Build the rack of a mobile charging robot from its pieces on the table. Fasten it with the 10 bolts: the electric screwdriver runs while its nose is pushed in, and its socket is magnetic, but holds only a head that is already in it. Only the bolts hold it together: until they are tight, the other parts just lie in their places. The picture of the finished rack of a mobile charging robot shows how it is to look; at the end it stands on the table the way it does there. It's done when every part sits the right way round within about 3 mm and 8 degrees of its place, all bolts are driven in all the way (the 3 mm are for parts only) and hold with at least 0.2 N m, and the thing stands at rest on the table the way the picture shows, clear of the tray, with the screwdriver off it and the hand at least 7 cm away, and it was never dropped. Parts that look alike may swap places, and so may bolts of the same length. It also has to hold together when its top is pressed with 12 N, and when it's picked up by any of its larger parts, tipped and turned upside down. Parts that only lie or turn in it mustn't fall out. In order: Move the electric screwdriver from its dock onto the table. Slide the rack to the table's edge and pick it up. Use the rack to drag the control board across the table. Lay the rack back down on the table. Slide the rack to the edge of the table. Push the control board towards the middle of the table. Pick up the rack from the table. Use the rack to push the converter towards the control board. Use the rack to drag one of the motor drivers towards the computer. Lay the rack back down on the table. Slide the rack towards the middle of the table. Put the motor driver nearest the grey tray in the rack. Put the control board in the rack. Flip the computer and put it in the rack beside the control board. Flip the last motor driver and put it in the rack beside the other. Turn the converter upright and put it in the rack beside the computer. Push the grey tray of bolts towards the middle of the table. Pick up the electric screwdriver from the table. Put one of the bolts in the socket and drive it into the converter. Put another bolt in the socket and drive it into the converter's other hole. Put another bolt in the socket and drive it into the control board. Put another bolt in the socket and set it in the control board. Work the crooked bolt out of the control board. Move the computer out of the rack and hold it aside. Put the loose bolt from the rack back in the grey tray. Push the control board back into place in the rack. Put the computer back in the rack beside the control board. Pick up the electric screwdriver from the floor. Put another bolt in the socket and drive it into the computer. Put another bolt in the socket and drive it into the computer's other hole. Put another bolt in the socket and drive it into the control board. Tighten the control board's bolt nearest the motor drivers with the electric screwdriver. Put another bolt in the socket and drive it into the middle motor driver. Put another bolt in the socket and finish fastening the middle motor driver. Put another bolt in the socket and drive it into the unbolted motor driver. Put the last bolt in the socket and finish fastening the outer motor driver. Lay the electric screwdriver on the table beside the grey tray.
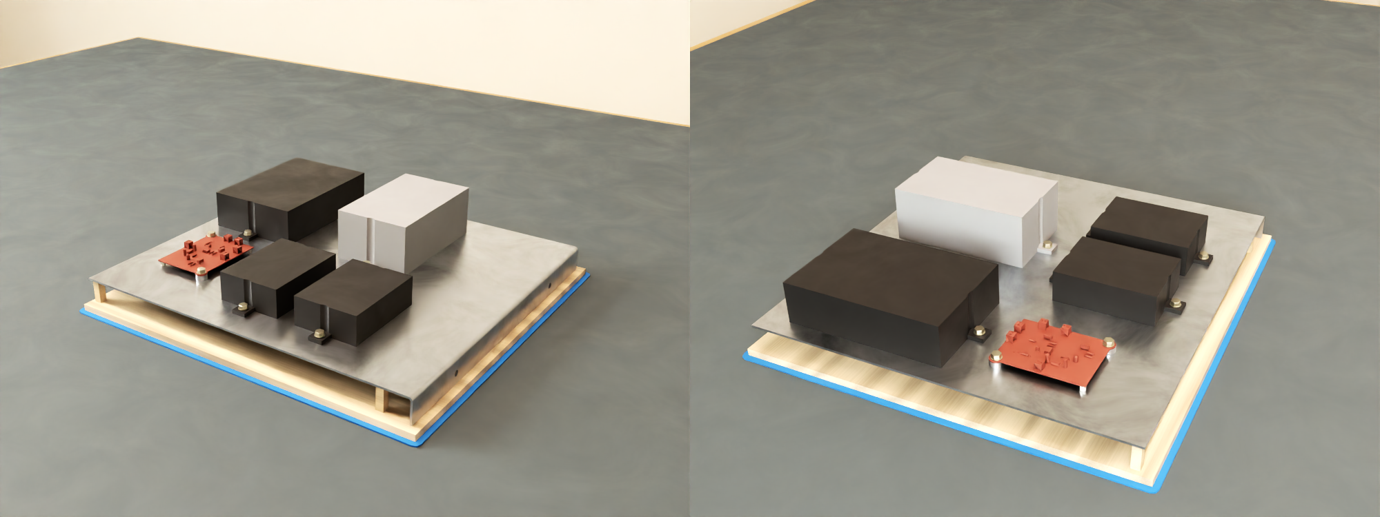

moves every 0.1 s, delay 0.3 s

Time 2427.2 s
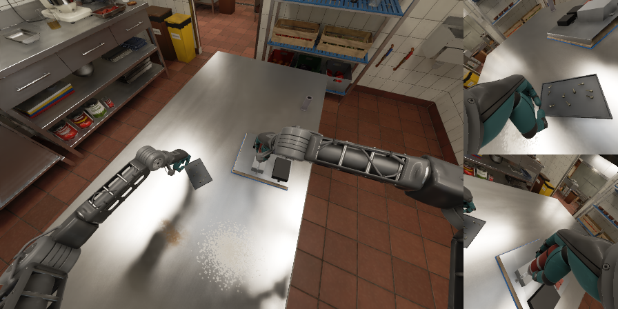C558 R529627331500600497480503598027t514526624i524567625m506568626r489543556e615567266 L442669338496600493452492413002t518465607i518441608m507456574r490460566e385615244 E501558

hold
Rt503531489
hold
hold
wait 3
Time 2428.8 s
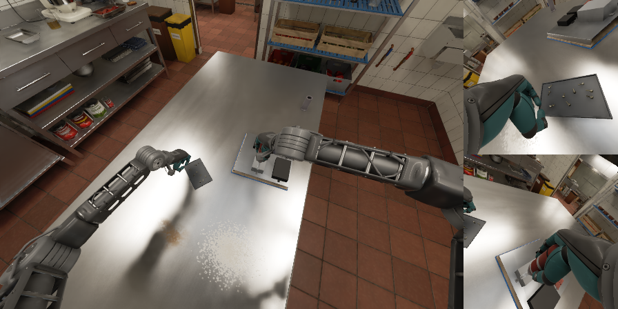C558 R529627331500600497480503598027t515526624i524567625m506568626r489543556e615567266 L442669338496600493452492413002t518465607i518441608m507456574r490460566e385615244 E501558

hold
hold
hold
hold
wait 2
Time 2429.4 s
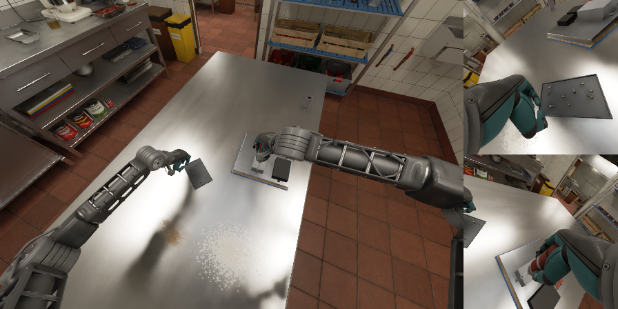C558 R529627331500600497480503598027t515526624i524567625m506568626r489543556e615567266 L442669338496600493452492413002t518465607i518441608m507456574r490460566e385615244 E501558

Rm500486495
hold
hold
hold
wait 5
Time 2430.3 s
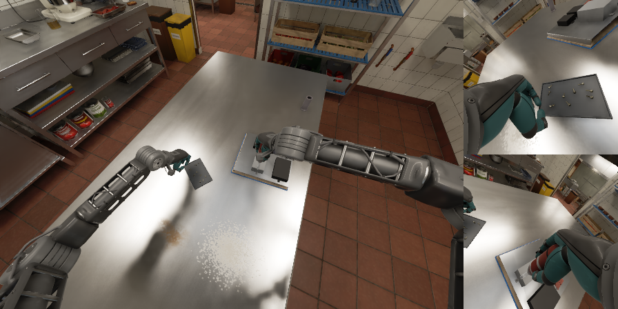C558 R529627331500600497480503598027t515526624i524567625m506568626r489543556e615567266 L442669338496600493452492413002t518465607i518441608m507456574r490460566e385615244 E501558

hold
hold
hold
hold
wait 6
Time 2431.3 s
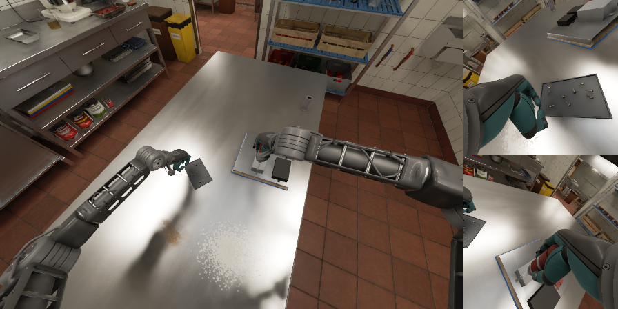C558 R529627331500600497480503598027t515526624i524567625m506568626r489543556e615567266 L442669338496600493452492413002t518465607i518441608m507456574r490460566e385615244 E501558

Rt503531489
hold
hold
hold
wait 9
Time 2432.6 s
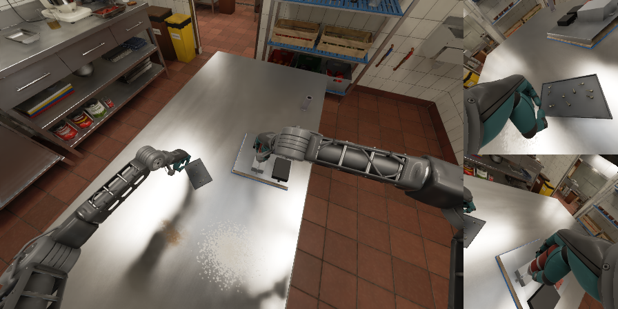C558 R529627331500600497480503598027t515526624i524567625m506568626r489543556e615567266 L442669338496600493452492413002t518465607i518441608m507456574r490460566e385615244 E501558

hold
hold
hold
hold
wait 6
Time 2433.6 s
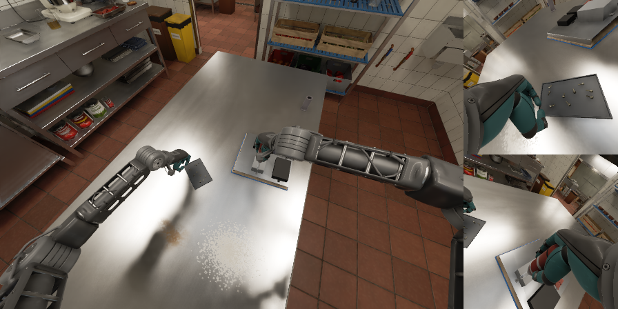C558 R529627331500600497480503598027t515526624i524567625m506568626r489543556e615567266 L442669338496600493452492413002t518465607i518441608m507456574r490460566e385615244 E501558

hold
hold
hold
hold
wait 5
